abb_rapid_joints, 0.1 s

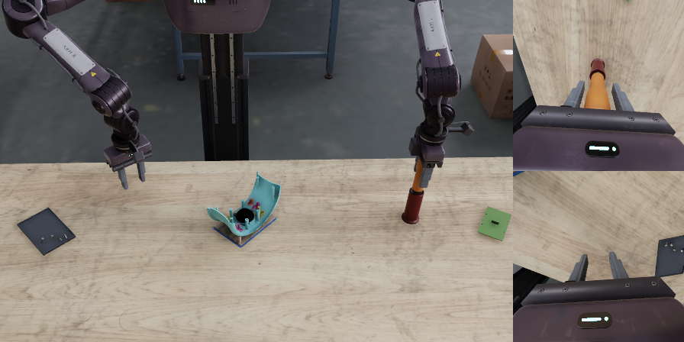R joints 79 51 -112 104 -61 -14 -73, 403 -227 121, 0 0 -100, 57 -82 0, 40. L joints 95 71 -126 75 -59 10 6, 438 530 162, 0 -1 -100, 100 0 0, 52. Torso joints 848. Base. Camera 1567 88 1176, -75 1 -66, 1 100 0
T_ROB_R: MoveAbsJ [78.6,50.6,-112.1,104.3,-61.4,-14.4,-73.5], vmax, fine, tool0;
T_ROB_R: g_MoveTo 39.9;
T_ROB_L: MoveAbsJ [94.9,71.3,-126.2,75.4,-59.1,9.7,6.2], vmax, fine, tool0;
T_ROB_L: g_MoveTo 51.6;
Set_torso [848.0];
Set_base [0.0,0.0,0.0];

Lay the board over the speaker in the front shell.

T_ROB_L: MoveAbsJ [95.5,71.8,-126.0,75.9,-59.8,9.5,6.0], vmax, fine, tool0;
